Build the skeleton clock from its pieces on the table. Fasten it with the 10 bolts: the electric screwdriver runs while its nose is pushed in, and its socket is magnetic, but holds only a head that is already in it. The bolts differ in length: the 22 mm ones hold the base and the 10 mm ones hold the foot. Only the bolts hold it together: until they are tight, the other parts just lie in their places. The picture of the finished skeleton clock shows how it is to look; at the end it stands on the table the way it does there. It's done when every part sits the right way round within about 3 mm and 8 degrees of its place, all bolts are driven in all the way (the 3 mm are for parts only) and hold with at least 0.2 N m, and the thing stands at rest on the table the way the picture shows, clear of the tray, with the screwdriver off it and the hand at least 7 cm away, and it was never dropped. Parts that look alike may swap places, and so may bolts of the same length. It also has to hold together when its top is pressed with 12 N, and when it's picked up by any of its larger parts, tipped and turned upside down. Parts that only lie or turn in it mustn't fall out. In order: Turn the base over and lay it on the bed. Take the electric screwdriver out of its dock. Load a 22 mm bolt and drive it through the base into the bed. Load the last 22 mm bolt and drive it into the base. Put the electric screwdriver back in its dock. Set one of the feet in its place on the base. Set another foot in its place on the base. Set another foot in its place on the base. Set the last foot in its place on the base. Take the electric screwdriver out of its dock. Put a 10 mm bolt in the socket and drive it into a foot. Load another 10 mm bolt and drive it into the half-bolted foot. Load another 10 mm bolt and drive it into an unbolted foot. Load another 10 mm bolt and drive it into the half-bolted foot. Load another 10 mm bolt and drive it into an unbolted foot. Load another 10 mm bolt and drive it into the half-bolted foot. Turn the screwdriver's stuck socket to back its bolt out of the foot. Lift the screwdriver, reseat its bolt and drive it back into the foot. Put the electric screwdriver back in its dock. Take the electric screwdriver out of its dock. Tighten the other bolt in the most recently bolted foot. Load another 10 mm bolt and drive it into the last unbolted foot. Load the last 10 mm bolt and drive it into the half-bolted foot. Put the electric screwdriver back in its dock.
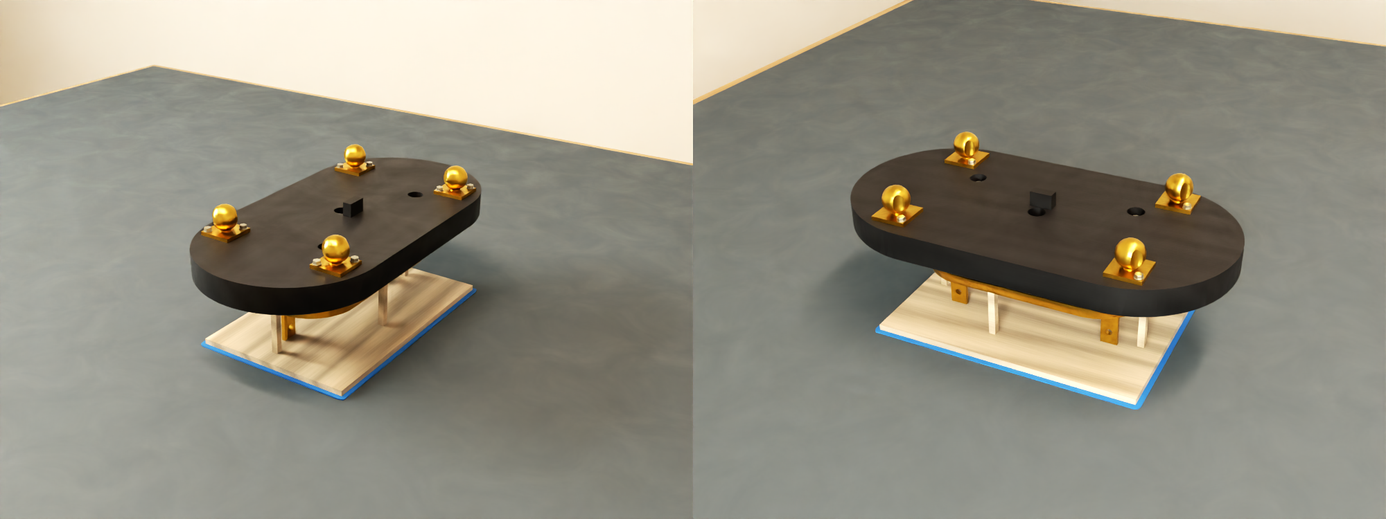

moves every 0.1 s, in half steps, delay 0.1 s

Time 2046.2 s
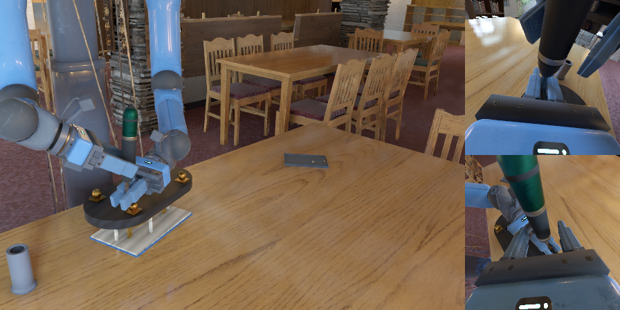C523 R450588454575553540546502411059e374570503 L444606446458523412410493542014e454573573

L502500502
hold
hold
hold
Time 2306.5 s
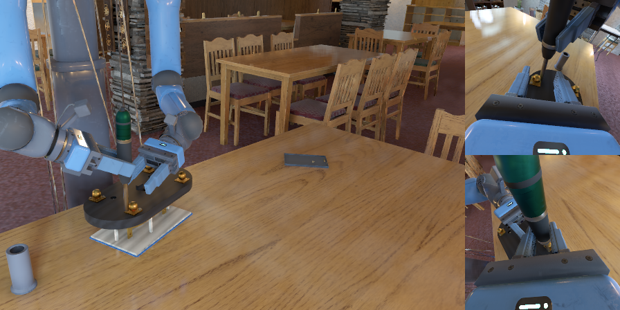C523 R450588453576548543545509411030e374569500 L451601459458531415410491542050e452574584

hold
hold
hold
hold
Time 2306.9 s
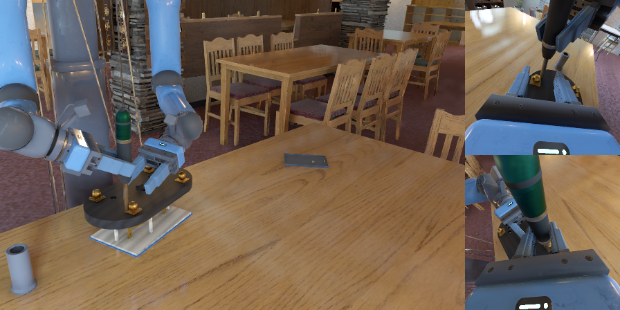C523 R450588453576548543545509411030e374569500 L451601459458531415410491542050e452574584

hold
hold
hold
hold
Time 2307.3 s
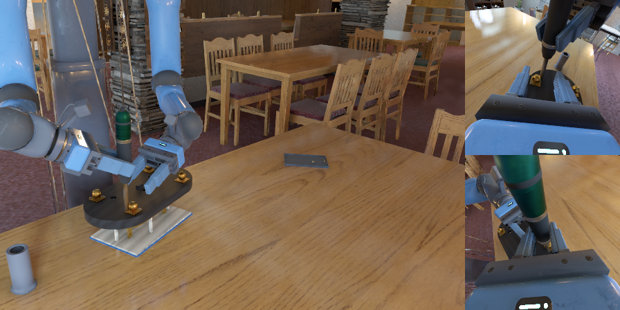C523 R450588452576548543545509411030e374569500 L451602459458531415410491542050e452574584

hold
hold
hold
hold
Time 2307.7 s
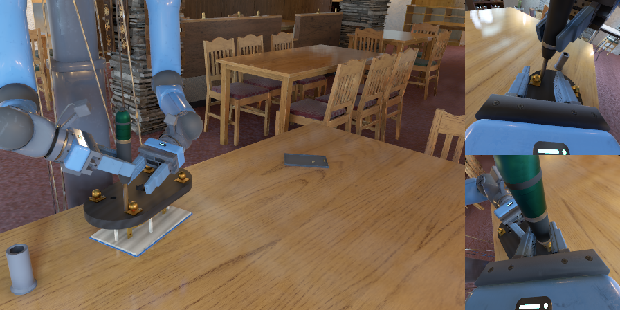C523 R450588452576548543545509411030e374569500 L451601459458531415410491542050e452574584

hold
hold
hold
hold
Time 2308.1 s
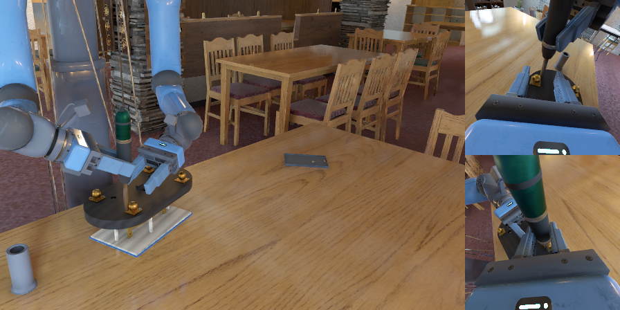C523 R450588453576548543545508411030e374569500 L451601459458531415410491542050e452574584

hold
hold
hold
hold
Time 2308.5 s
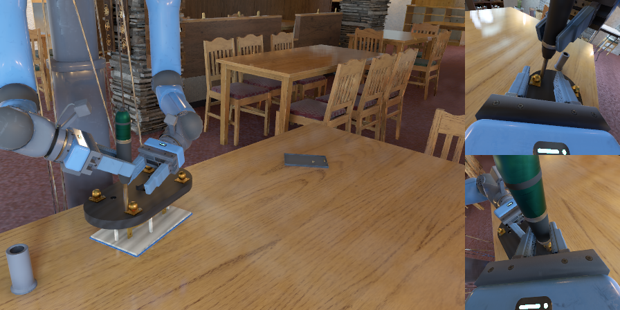C523 R450588452576548543545508411030e374569500 L451601459458531415410491542050e452574584

hold
hold
hold
hold
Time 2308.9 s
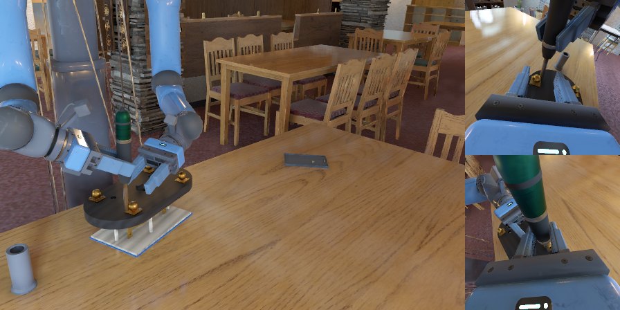C523 R450588452576548543545508411030e374569500 L451601459458531415410491542050e452574584

hold
hold
hold
hold
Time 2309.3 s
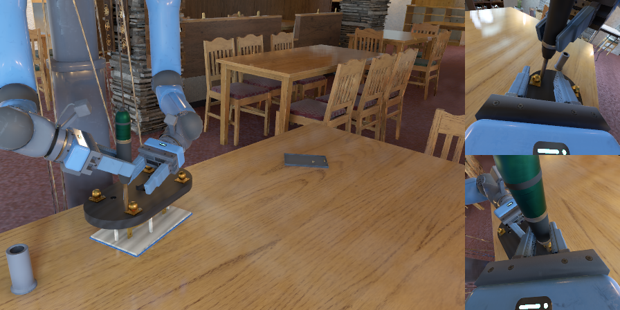C523 R450588452576548543545508411030e374569500 L451602459458531415410491542050e452574584

hold
hold
hold
hold
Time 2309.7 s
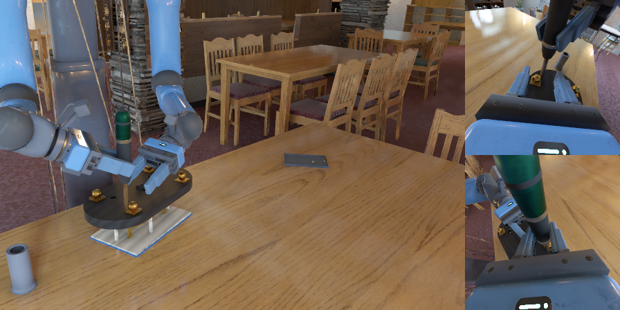C523 R450588452576548543545508411030e374569500 L451601459458531415410491542050e452574584

hold
hold
R500498500
R500496500
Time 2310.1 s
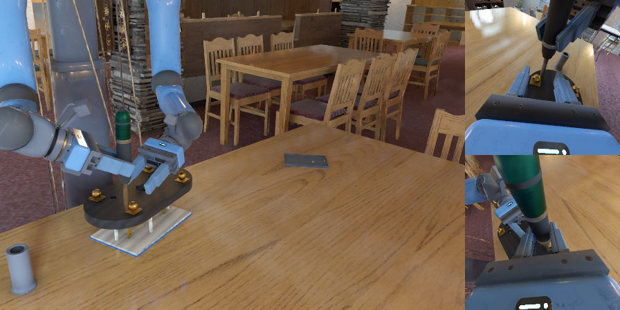C523 R450588452576548543545508411030e374569500 L451601459458531415410491542050e452574584

R500494500
R500492500
R498490500
hold
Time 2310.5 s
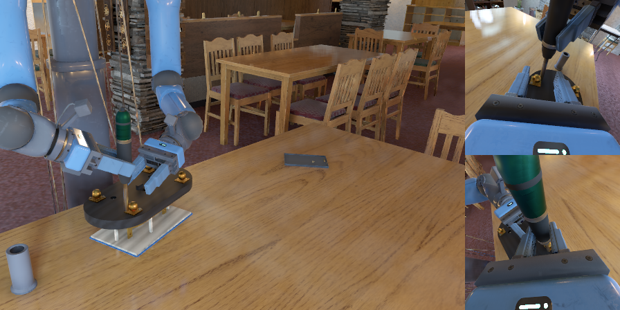C523 R450588452576549543545509411030e374569500 L451602459458531415410491542050e452574584

hold
hold
hold
hold
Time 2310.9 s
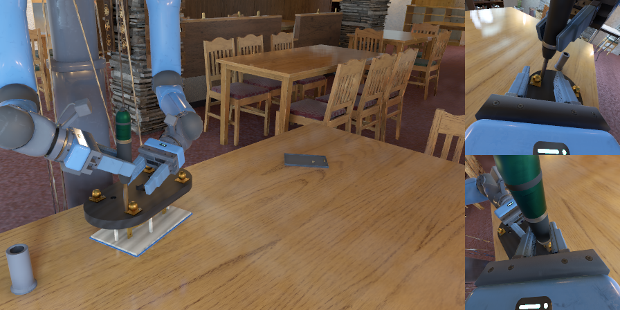C523 R450587452576549543545509411030e374569500 L451602459458531415410491542050e452574584

hold
hold
hold
hold
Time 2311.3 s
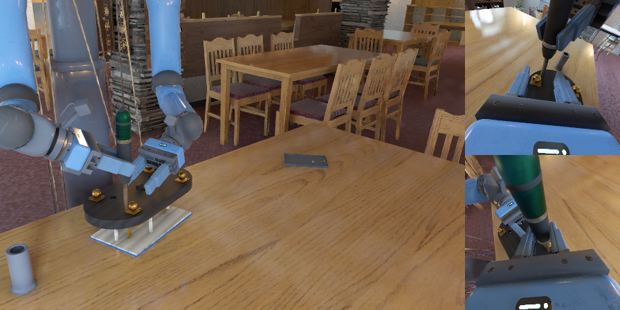C523 R450587452576549543545509411030e374569500 L451602459458531415410491542050e452574584

hold
hold
hold
hold
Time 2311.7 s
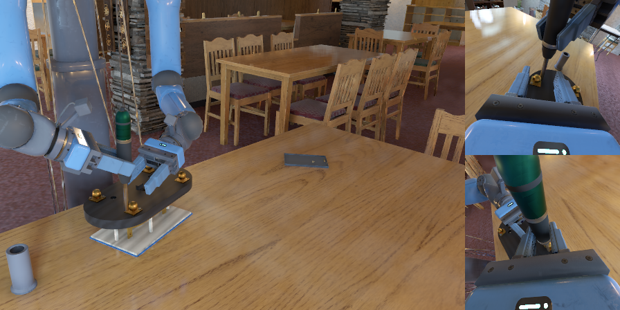C523 R450587452576549543545509411030e374569500 L451602459458531415410491542050e452574584

hold
hold
hold
hold
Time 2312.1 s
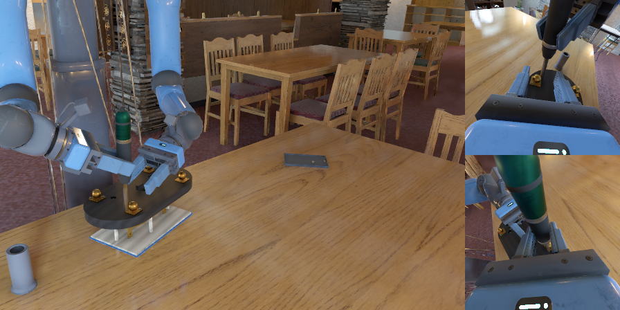C523 R450587452576549543545509411030e374569500 L451602459458531415410491542050e452574584

hold
hold
hold
hold
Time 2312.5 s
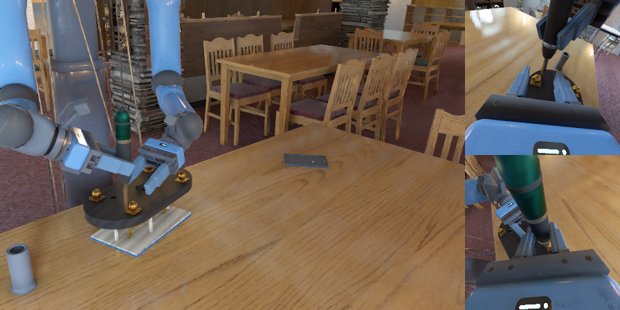C523 R450587452576549543545509411030e374569500 L451602459458531415410491542050e452574584

hold
hold
hold
hold
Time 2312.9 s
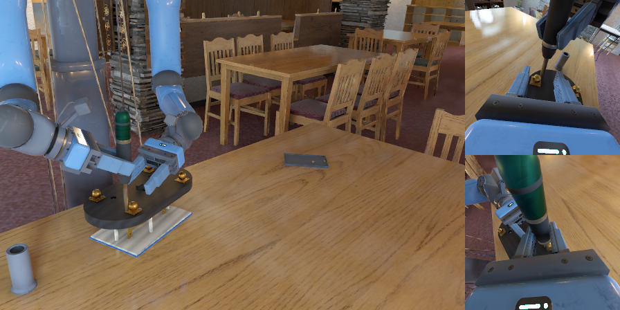C523 R450587452576549543545509411030e374569500 L451602459458531415410491542050e452574584

hold
R500496502
hold
hold
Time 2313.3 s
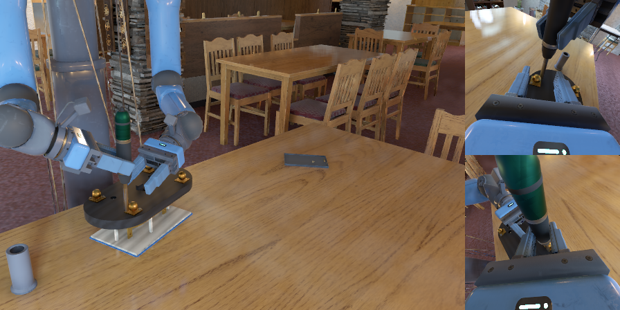C523 R450587452576549543545509411030e374569500 L451602459458531415410491542050e452574584

R500496500
R500498498502500500500
R500498498504500501500
R502498498
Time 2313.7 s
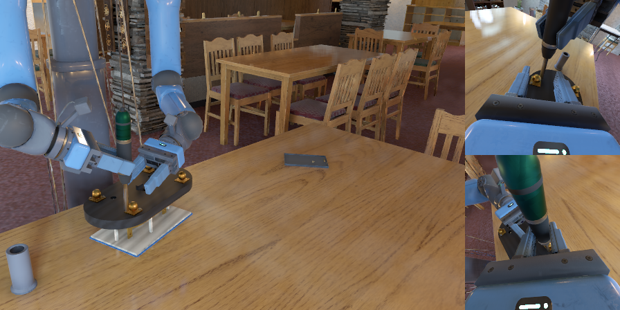C523 R450587452576549544545509411030e375569499 L451602459458531415410491542050e452574584

R502500500502500502500
R502500500502500502500
R500500500504500501500
R500500500
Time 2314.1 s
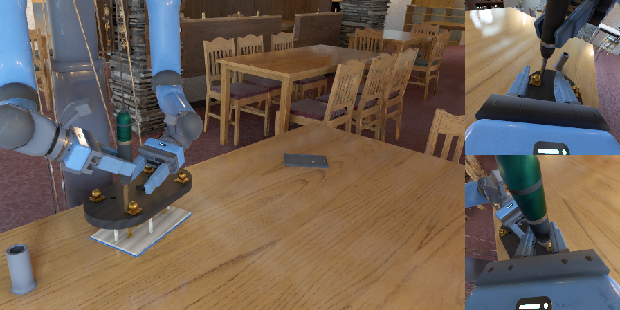C523 R450587452575549544545511411030e375568498 L451601459458531415410491542050e452574584

R500500500
hold
hold
hold
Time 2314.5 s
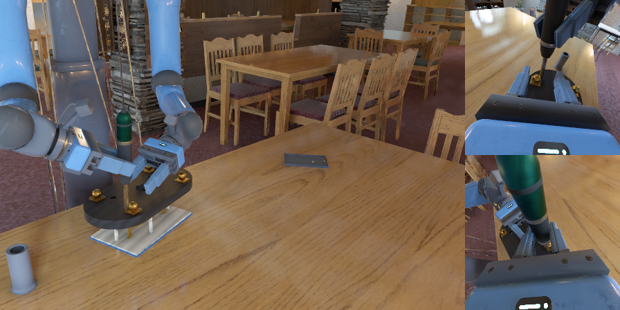C523 R450587451575548545545512411030e375568498 L451602459458531415410491542050e452574584

hold
hold
hold
hold
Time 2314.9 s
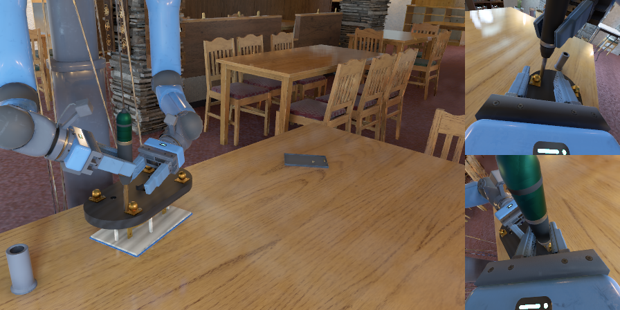C523 R451587451575549545545512411030e375568498 L451601459458531415410491542050e452574584

hold
hold
hold
hold
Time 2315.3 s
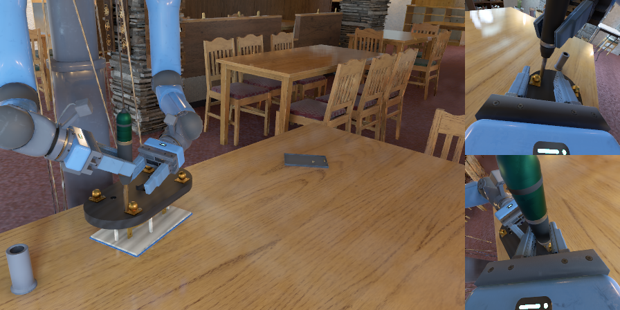C523 R451587451575548545545512411030e375568498 L451601459458531415410491542050e452574584

hold
hold
hold
hold
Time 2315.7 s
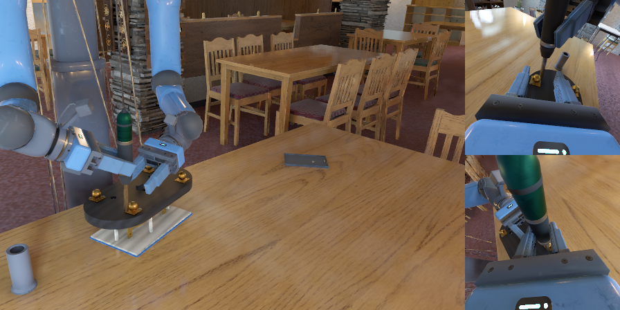C523 R451587451575548545545512411030e375568498 L451601459458531415410491542050e452574584

hold
hold
hold
hold
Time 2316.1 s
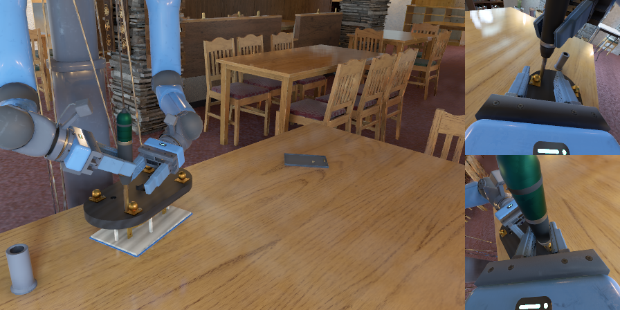C523 R451587451575548545545512412030e375568498 L451601459458531415410491542050e452574584

hold
hold
hold
hold
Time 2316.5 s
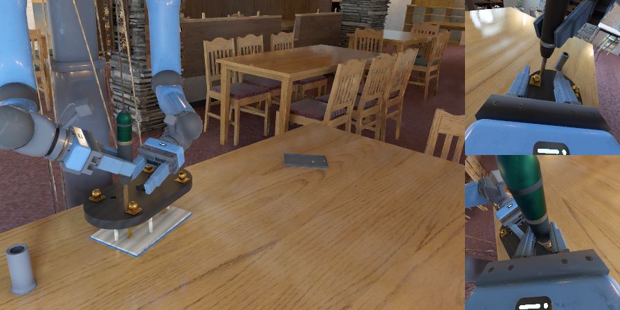C523 R450587451575548545545512411030e375568498 L451601459458531415410491542050e452574584

R500502500
hold
hold
hold
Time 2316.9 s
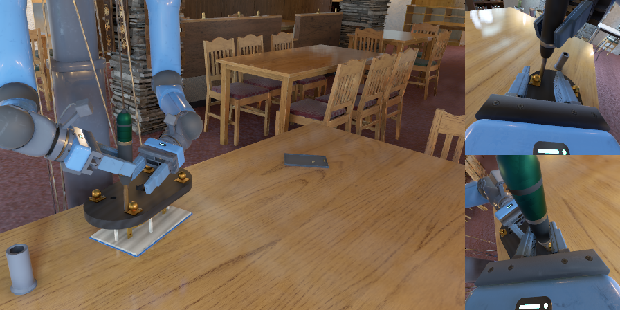C523 R451587451575549545545512411030e375568498 L451601459458531415410491542050e452574584

L500500500
hold
hold
R498502502500500500500
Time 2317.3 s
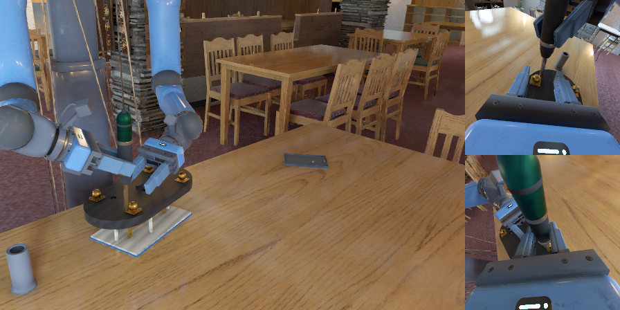C523 R451587451575548545545512411030e375568498 L451601459458531415410491542050e452574584

R499502504
R498502502500500498500
R498502502498500498500
R498502502
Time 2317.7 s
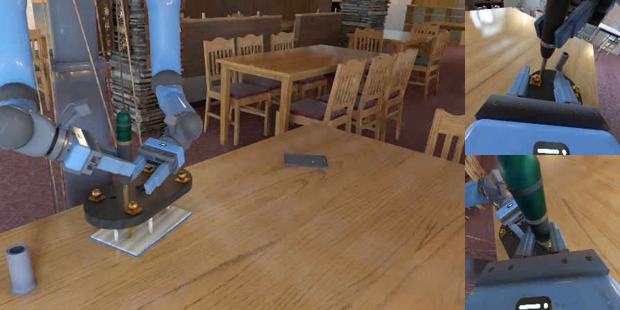C523 R450587452575548545545511411030e375568498 L451601459458531415410491542050e452574584

R499504504498500498500
hold
R500502502
hold
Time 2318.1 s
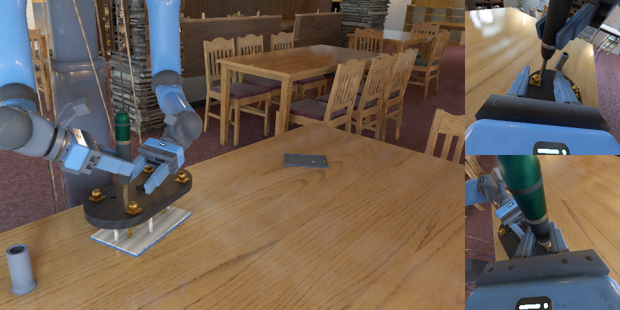C523 R450587452577548543545509411030e374569500 L451601459458531415410492542050e452574584

hold
R500504502498500500500
hold
hold
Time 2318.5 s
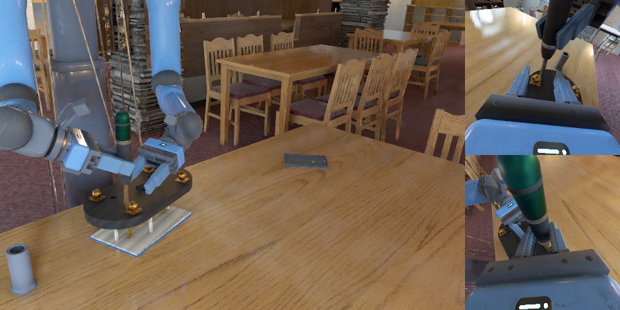C523 R450587452577547544545509411030e374569500 L451601459458531415410491542050e452574584

R500504500
hold
hold
hold
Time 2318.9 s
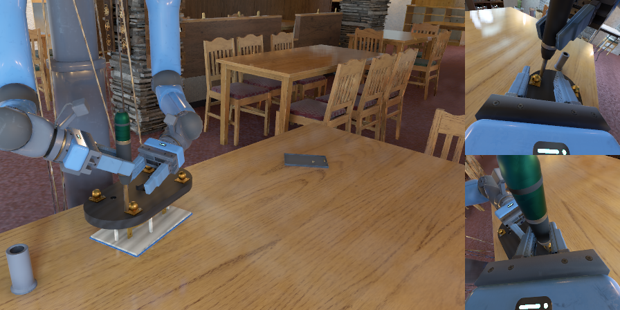C523 R450587452577547543545508411030e374569500 L451601459458531415410491542050e452574584

L500500500
hold
hold
hold
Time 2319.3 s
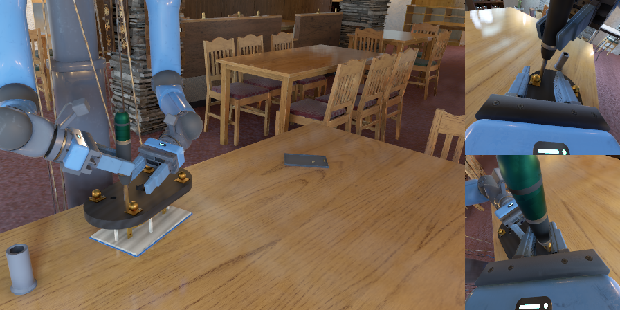C523 R450587452577546543545508411029e374569500 L451601459458531415410492542050e452574584

hold
hold
hold
hold
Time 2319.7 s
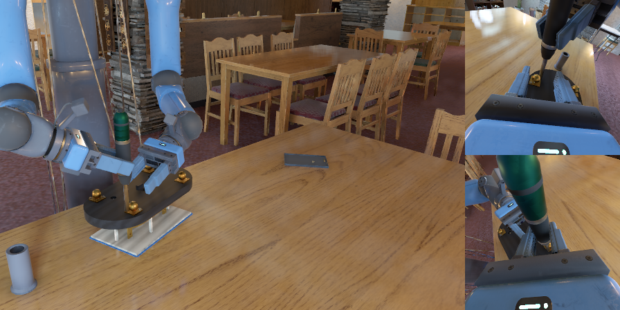C523 R450587452577546543545508411030e374569500 L451601459458531415410492542050e452574584

hold
hold
hold
hold
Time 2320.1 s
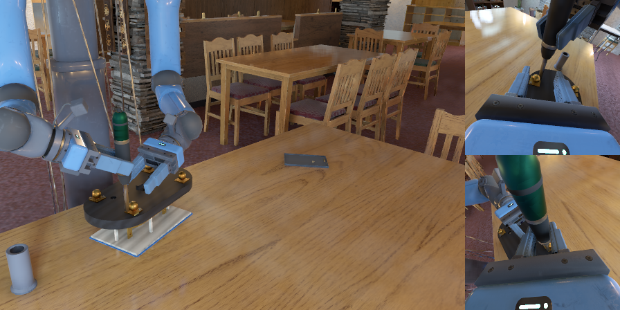C523 R449587452577546543545507411029e374569500 L451601459458531415410492542050e452574584

hold
hold
hold
hold
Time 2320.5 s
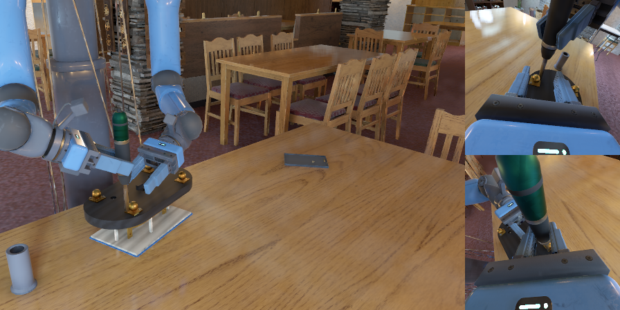C523 R449587452577546544546507411030e374569500 L451601459458531415410492542050e452574584

hold
hold
hold
hold
